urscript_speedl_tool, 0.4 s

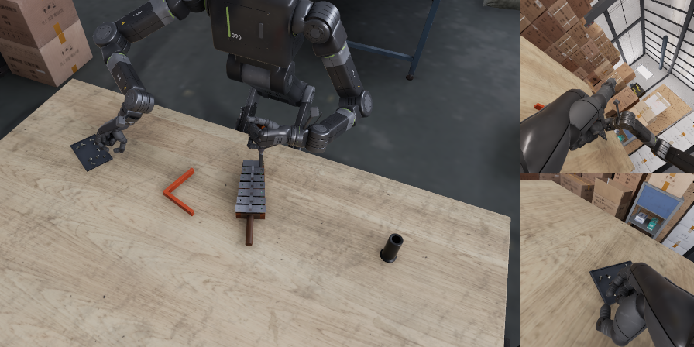R -491 1031 938, -8 95 -30, -99 -3 17, 6, tips 18 32 106, 18 62 108, 7 44 74, -10 41 66, -22 39 59. L -34 849 913, -78 -9 62, 61 11 79, 0, tips 66 -94 79, 21 -35 69, 5 -31 63, -11 -30 63, -30 -50 74. Base. Camera 1083, 1 77 64, 100 -1 0

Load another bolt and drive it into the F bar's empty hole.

speedl(in_tool([-0.010, 0.094, 0.019, -0.17, 0.04, 0.69]), a=5) # right
rq_move(240) # right
set_thumb([0.000, 0.000, 0.000]) # right
set_index([0.000, 0.000, 0.000]) # right
set_middle([0.000, 0.000, 0.000]) # right
set_ring([0.000, 0.000, 0.000]) # right
set_little([0.000, 0.000, 0.000]) # right
speedl(in_tool([0.000, 0.000, 0.000, 0.00, 0.00, 0.00]), a=5) # left
rq_move(255) # left
set_thumb([0.000, 0.000, 0.000]) # left
set_index([0.000, 0.000, 0.000]) # left
set_middle([0.000, 0.000, 0.000]) # left
set_ring([0.000, 0.000, 0.000]) # left
set_little([0.000, 0.000, 0.000]) # left
set_base([0.000, 0.000, 0.000])
